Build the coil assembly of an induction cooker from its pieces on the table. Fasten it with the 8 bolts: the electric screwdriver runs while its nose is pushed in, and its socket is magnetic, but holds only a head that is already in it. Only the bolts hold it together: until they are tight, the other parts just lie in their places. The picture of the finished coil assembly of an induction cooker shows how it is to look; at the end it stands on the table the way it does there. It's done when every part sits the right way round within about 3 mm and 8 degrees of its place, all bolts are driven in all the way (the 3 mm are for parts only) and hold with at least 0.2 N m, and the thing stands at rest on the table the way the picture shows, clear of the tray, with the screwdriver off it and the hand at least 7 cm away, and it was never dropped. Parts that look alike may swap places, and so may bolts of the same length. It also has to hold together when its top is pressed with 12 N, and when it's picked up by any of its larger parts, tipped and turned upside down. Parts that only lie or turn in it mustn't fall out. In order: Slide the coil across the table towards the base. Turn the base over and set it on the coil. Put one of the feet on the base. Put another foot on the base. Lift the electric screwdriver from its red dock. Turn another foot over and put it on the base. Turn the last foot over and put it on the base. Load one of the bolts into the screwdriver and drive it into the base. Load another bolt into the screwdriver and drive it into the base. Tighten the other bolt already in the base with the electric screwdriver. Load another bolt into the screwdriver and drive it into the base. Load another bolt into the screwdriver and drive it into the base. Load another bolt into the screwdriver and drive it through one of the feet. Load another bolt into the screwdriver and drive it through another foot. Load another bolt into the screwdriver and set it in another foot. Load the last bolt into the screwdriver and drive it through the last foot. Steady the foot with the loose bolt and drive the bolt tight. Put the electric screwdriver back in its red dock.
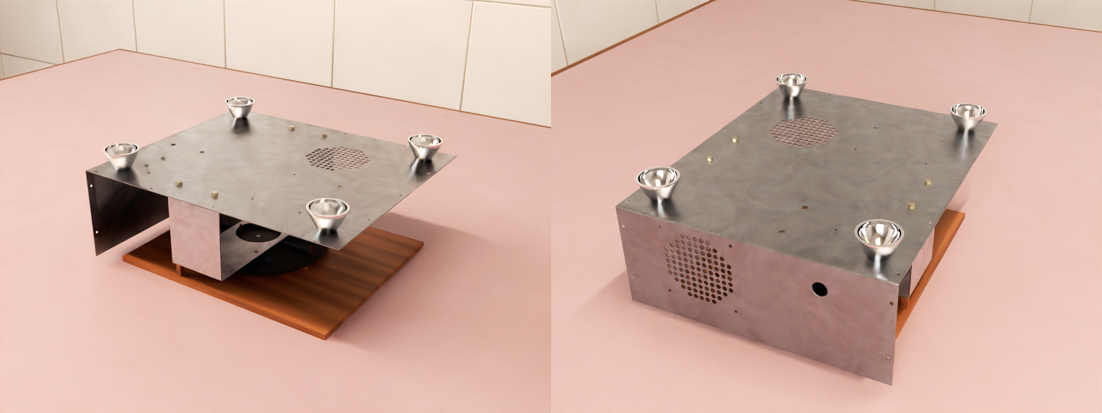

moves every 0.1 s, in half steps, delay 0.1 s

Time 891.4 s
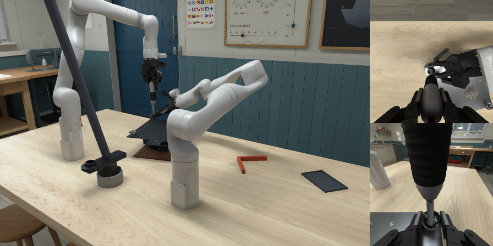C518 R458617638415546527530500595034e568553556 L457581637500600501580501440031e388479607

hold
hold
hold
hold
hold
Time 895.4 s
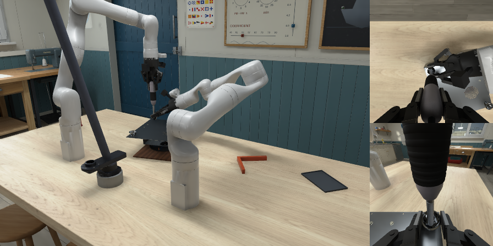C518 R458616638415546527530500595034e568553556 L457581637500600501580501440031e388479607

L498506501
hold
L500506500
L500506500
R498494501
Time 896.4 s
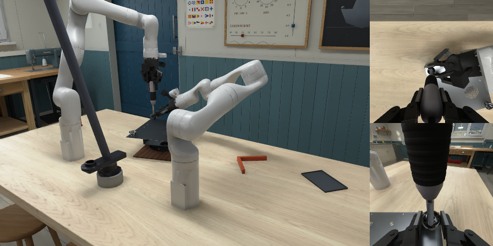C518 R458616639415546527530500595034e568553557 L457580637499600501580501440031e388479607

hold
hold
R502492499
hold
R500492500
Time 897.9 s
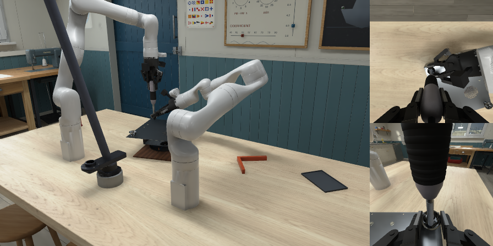C518 R458615639415546527530500595034e568553556 L457580637499600501580501440031e388478607

hold
hold
R500494497
hold
R502498499
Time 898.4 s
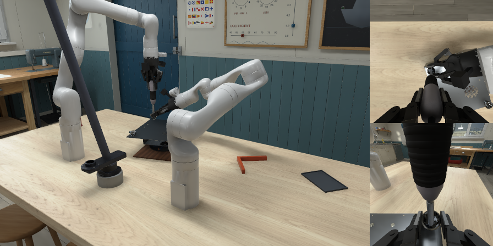C518 R458615638415546527530500595034e568552556 L457580637499600501580501440031e388479607

R500496500 L500506503
R500494500
R500494500
L500506500
R500494500
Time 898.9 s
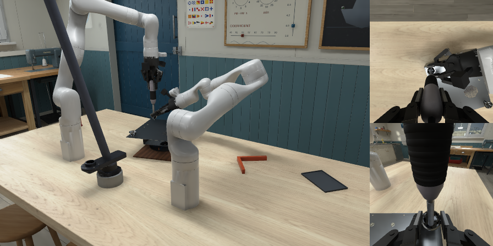C518 R457615638415546527530500595034e568552556 L457579637499600501580501440031e388479607

hold
hold
hold
hold
hold
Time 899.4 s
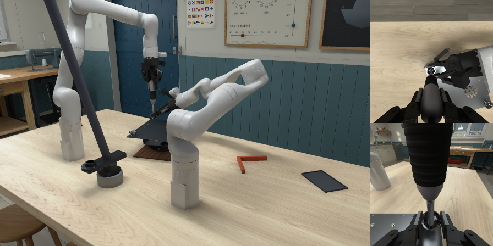C518 R458615638415546527530500595034e568552556 L457579637499600501580501440031e388478607

hold
hold
hold
hold
hold
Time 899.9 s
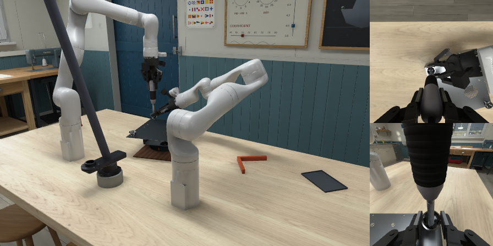C518 R457615638415546527530500595034e568552556 L457579637499600501580501440031e388478607

hold
hold
hold
hold
hold
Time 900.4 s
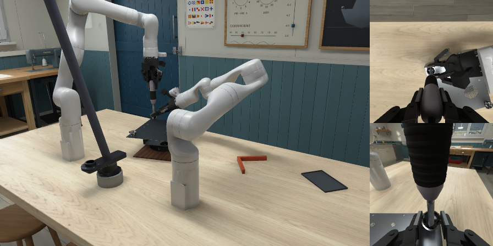C518 R457615638415546527530500595034e568552556 L457579637499600501580502440031e388479607

hold
hold
hold
hold
L500506500
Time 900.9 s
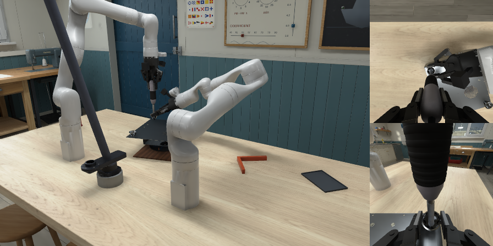C518 R458615638415546527530500595034e568552556 L457579637499600501580501440031e388478607

hold
hold
hold
hold
hold
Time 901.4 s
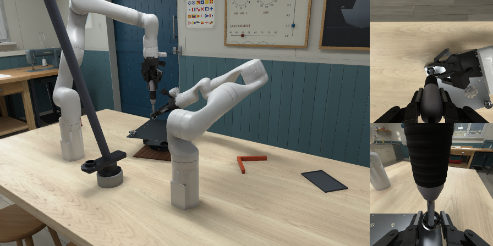C518 R458615638415546527530500595034e568552556 L457579637499600501580501440031e388478607

hold
hold
hold
hold
hold
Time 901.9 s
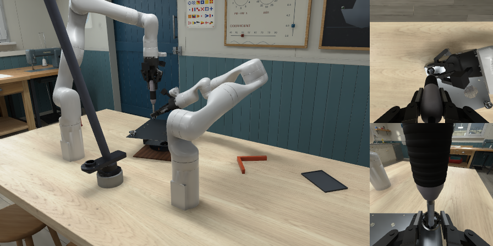C518 R458615638415546527530500595034e568552556 L457579637500600501580501440031e387478607

hold
hold
hold
hold
hold
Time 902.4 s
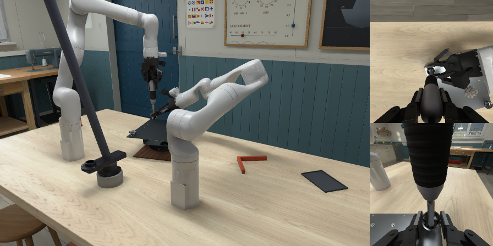C518 R458615638415546527530500595034e568552556 L457579637499600501580501440031e388478607

hold
hold
hold
hold
hold
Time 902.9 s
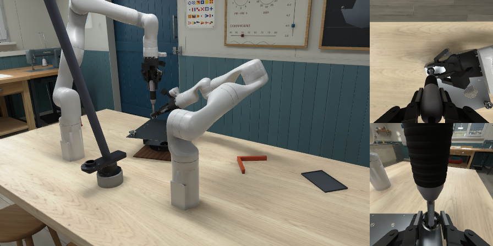C518 R457615638415546527530500595034e568552556 L457579637499600501580501440031e388478607

hold
hold
hold
hold
hold
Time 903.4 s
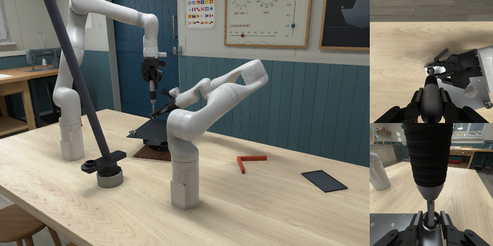C518 R458615638415546527530500595034e568552556 L457579637500600501580501440031e388478607

hold
hold
hold
hold
hold
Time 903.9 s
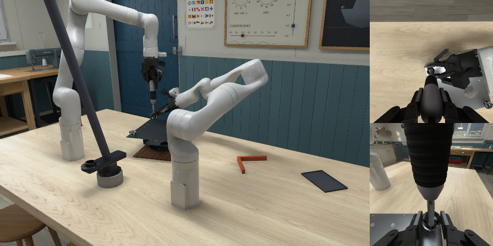C518 R458615638415546527530500595034e568552556 L457579637500600501580501440031e388478607

hold
hold
hold
hold
hold
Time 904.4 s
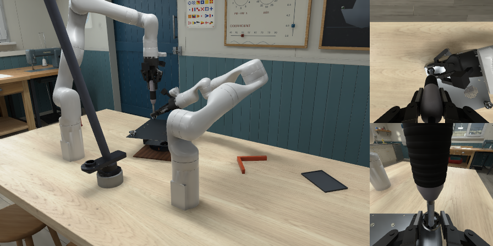C518 R458615638415546527530500595034e568552556 L457579637500600501580501440031e387478607

hold
hold
hold
hold
hold
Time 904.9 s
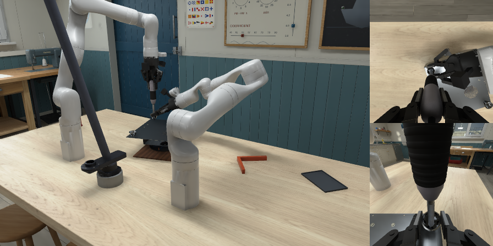C518 R458615638415546527530500595034e568552556 L457579637500600501580501440031e388478607

hold
hold
hold
hold
hold
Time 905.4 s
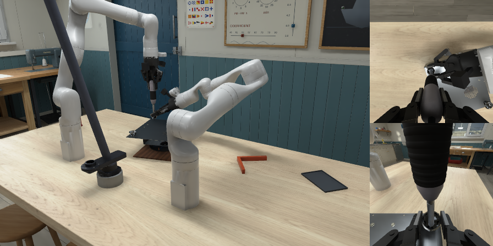C518 R458615638415546527530500595034e568552556 L457579637500600501580501440031e387478607

hold
hold
hold
hold
hold
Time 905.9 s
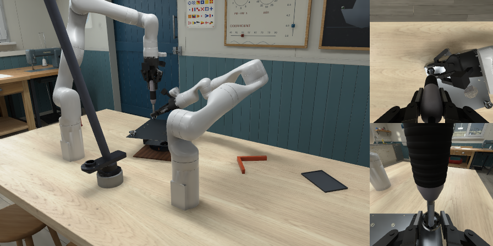C518 R458615638415546527530500595034e568552556 L457579637500600501580501440031e388478607

hold
hold
hold
hold
hold
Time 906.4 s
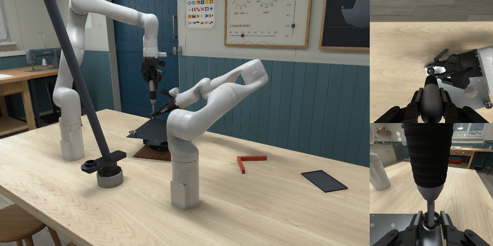C518 R458615638415546527530500595034e568552556 L457579637500600501580501440031e388478607

hold
hold
hold
hold
L500504500
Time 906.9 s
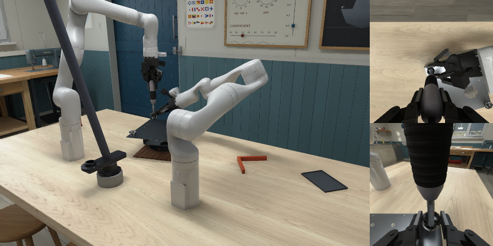C518 R458615638415546527530500595034e568552556 L457579637500600501580501440031e387478607

hold
L500502500
L500500500
hold
L500500500
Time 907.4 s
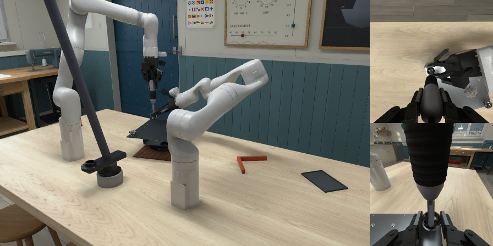C518 R457615638415546527530500595034e568552556 L457579637500600501580501440031e387478607

L500498500
hold
L500496500
L500494500
L500492500
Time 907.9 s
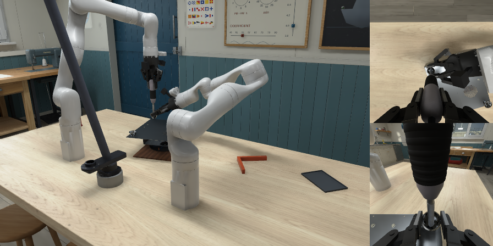C518 R457614638415545527530500595034e568552556 L457578637500600501580501440031e387478607

L500490500
L500488500
L500486500
L500484500
L501482502
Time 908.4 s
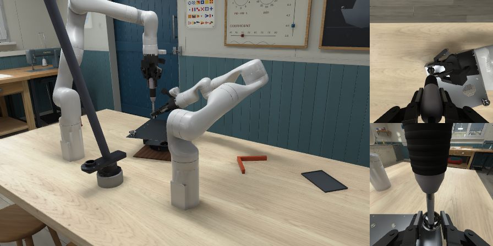C518 R458614638415545527530500595034e569552556 L457575637500600501580501440031e387478606

L500478500
L500474500
L502472499
L500474500
L501478502
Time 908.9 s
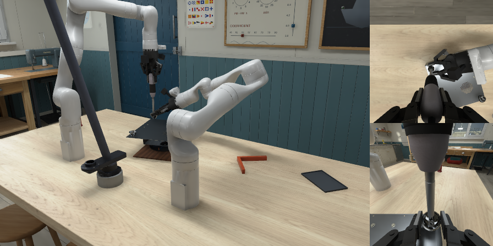C518 R458615638415545527530500595034e569552556 L457569637500600501580501440031e386478605

L500484500
hold
hold
hold
hold
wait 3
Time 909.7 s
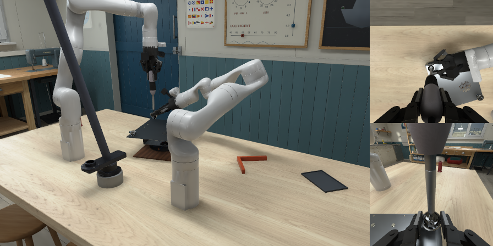C518 R458615638415545527530500595034e569552556 L457567637500600501580501440031e386478605

hold
hold
hold
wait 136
R499502498
R499502498501500502500
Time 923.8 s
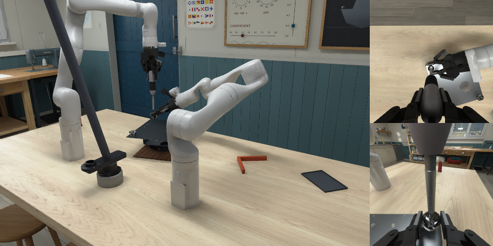C518 R458615638415545527530500595034e569552556 L457567637500600501580501440031e386478605

R496504495
R496504495501500502500 L499500498
R495504494501500502500 L499502498
R496504495 L498504497
R499506498 L498504497
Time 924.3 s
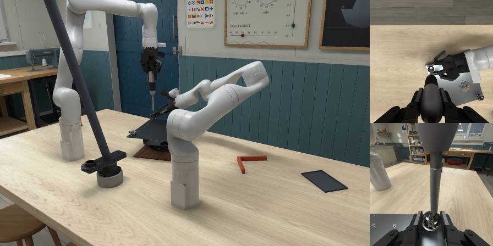C518 R457616637414544527530499595034e570554556 L457568637500600501580501440031e386478605

L498502497
R500504500 L497500500
R500504500 L497500500
hold
L500500500
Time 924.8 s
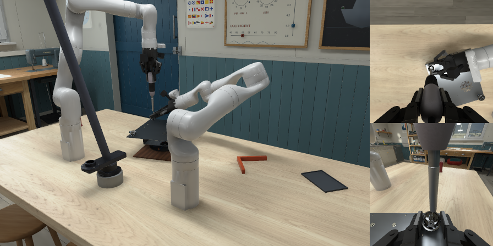C518 R457617637414544527530499595034e570555556 L456569637500600501580501440031e385477604

hold
hold
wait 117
L500502500
L500508500
L499516498
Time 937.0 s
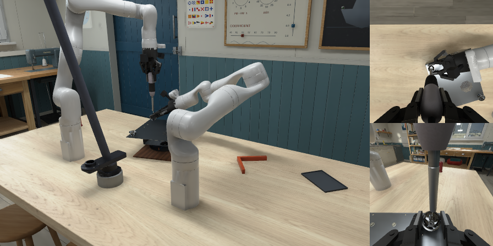C518 R457617637414544527530499595034e570555556 L456570637500600501580501440031e385477604

L499520498
L499520498
L499518498
L500514500
R500498500 L500510500
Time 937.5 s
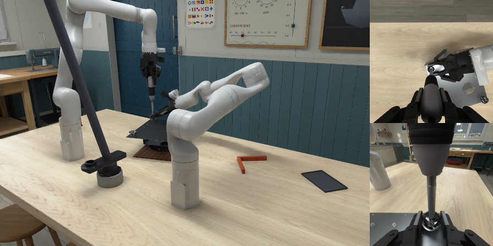C518 R457617637414544527530499595034e570555556 L456575636500600501580501440031e386478605

L500506500
L502504499
L502504499
hold
L499502498
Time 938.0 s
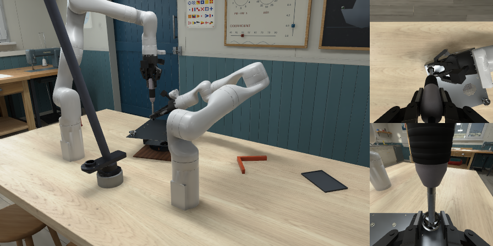C518 R457617637414544527530499595034e570555556 L456577636500600501580501440031e386478605

hold
hold
hold
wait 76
L498500501
L498502501
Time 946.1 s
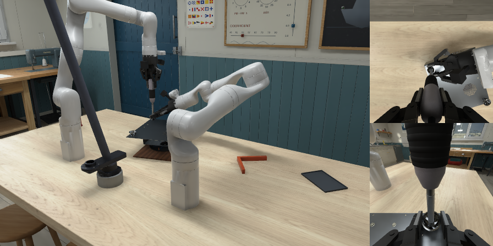C518 R457617637414544527530499595034e570555556 L456577636500600501580501440031e386478605

hold
L501500502
hold
L500500500
L499500498
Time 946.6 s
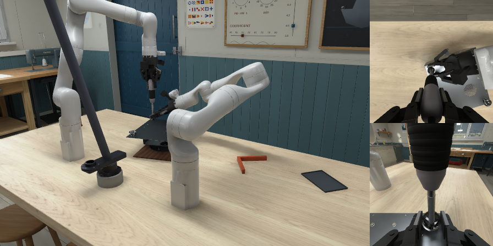C518 R457617637414544527530499595034e570555556 L456578636500600501580501440031e386478605

L500500497
hold
hold
L501500502
hold
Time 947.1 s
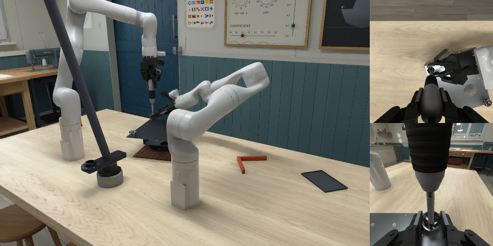C518 R457617637414544527530499595034e570555556 L456578636500600501580501440031e386478605

L500500503
hold
L500500500
hold
hold
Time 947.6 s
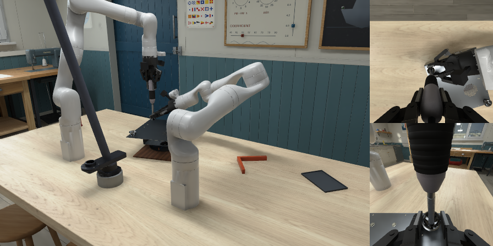C518 R457617637414544527530499595034e570555556 L456579636500600501580501440031e386478606

L500500500
hold
hold
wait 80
L499500498
hold
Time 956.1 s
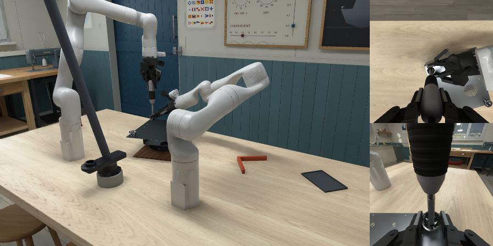C518 R457617637414544527530499595034e570555556 L456579636500600501580501440031e386478606

L500500497
L502498499
L501500502
R500500500
L498500501
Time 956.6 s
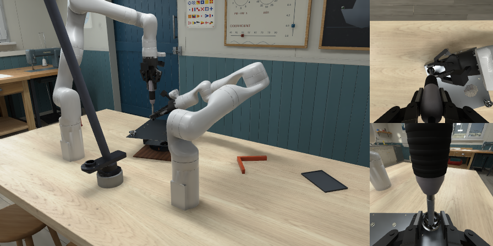C518 R457617637414544527530499595034e570555556 L456579636500600501580501440031e387478606

hold
L499500498
hold
L500500497
L502498499
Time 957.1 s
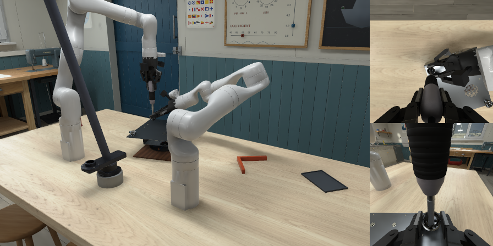C518 R457617637414544527530499595034e570555556 L456580636500600501580501440031e386478606

L503500500
L501500502
L498500501
hold
hold
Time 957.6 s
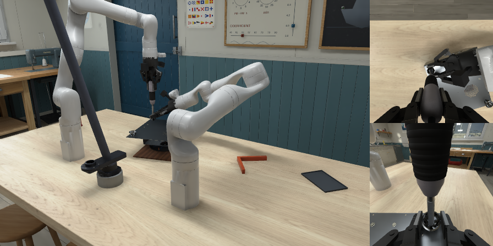C518 R457617637414544527530499595034e570555556 L456580636500600501580501440031e387478606

hold
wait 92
L500500500
L500504500
L499508498
L499510498
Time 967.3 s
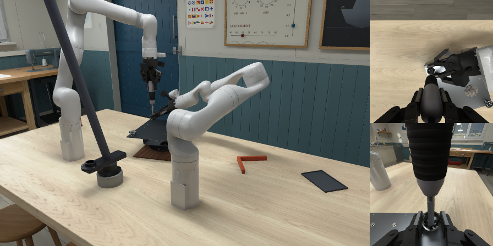C518 R457617637414544527530499595034e570555556 L456580636500600501580501440031e387478606

L500510500
L500510500
hold
hold
hold
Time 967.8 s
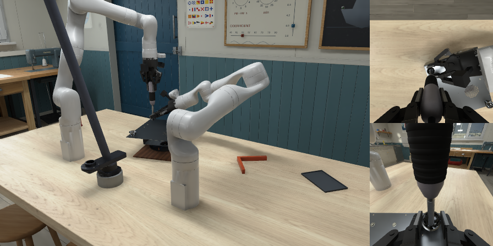C518 R457617637414544527530499595034e570555556 L456581636500600501580501440031e387478606

hold
hold
hold
hold
L500508500
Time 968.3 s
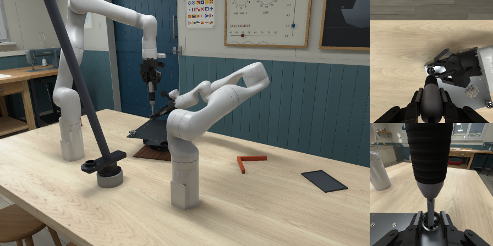C518 R457617637414544527530499595034e570555556 L456581636500600501580501440031e387478606

hold
hold
L500508500
hold
hold
